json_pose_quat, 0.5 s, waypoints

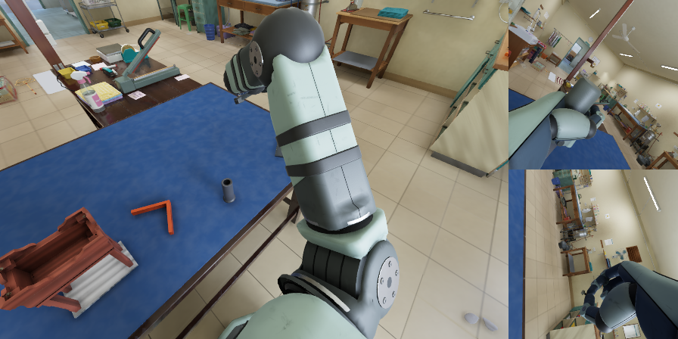R 504 -598 1080, -15 -60 -79, 58 -69 42, 0, tips 15 33 90, 17 44 92, 6 37 56, -8 35 50. L 571 172 1225, 14 -99 3, -99 -14 -1, 0, tips 29 -55 86, 17 -33 56, 5 -32 55, -8 -30 50. Base. Head -47 48. Camera 109 -57 1416, 46 -49 -74, -73 -69 0
{"right": {"position": [0.504, -0.598, 1.080], "rotation": [0.282, 0.905, 0.271, -0.166], "gripper": 0.000, "thumb": [0.015, 0.033, 0.090], "index": [0.017, 0.044, 0.092], "middle": [0.006, 0.037, 0.056], "ring": [-0.008, 0.035, 0.050]}, "left": {"position": [0.571, 0.172, 1.225], "rotation": [0.468, 0.524, -0.461, 0.542], "gripper": 0.000, "thumb": [0.029, -0.055, 0.086], "index": [0.017, -0.033, 0.056], "middle": [0.005, -0.032, 0.055], "ring": [-0.008, -0.030, 0.050]}, "base": [0.000, 0.000, 0.000], "head": [-0.815, 0.837]}

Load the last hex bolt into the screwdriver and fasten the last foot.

{"right": {"position": [0.504, -0.599, 1.080], "rotation": [0.282, 0.905, 0.271, -0.167], "thumb": [0.015, 0.036, 0.090], "index": [0.017, 0.041, 0.090]}, "left": {"position": [0.547, -0.012, 1.239], "rotation": [0.484, 0.509, -0.479, 0.527], "thumb": [0.028, -0.056, 0.085], "index": [0.018, -0.039, 0.049], "middle": [0.005, -0.039, 0.047], "ring": [-0.009, -0.038, 0.045]}, "head": [-0.814, 0.837]}
